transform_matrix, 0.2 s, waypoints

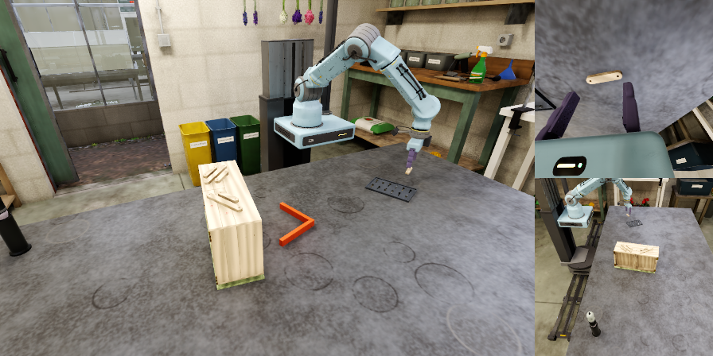R 566 185 46, 0 0 -100, -51 86 0, 68. Base. Camera 1273 -738 521, -81 34 -48, 40 92 -2
matrix: -0.861 -0.509 0.001 0.566 -0.509 0.861 0.003 0.185 -0.003 0.002 -1.000 0.046; gripper: 0.068
base: 0.000 0.000 0.000

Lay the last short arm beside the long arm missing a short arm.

matrix: -0.865 -0.501 0.002 0.566 -0.501 0.865 0.004 0.184 -0.004 0.002 -1.000 0.025; gripper: 0.069
